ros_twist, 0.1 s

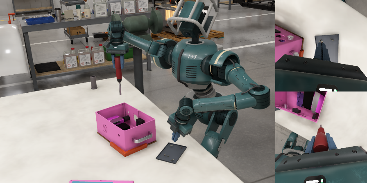R 402 -208 328, 2 1 -100, 49 -87 0, 34. L 402 203 57, -4 -37 -93, -2 93 -37, 2. Base. Camera 1348 1114 833, -58 -72 -38, -76 64 -5

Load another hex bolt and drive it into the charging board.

right_twist: {linear: {x: -0.032, y: 0.219, z: 0.005}, angular: {x: 0.00, y: 0.00, z: 0.00}}
right_gripper: {position: 0.000}
left_twist: {linear: {x: -0.047, y: -0.044, z: 0.057}, angular: {x: -0.84, y: 0.72, z: 1.07}}
left_gripper: {position: 0.000}
cmd_vel: {linear: {x: 0.000, y: 0.000}, angular: {z: 0.00}}
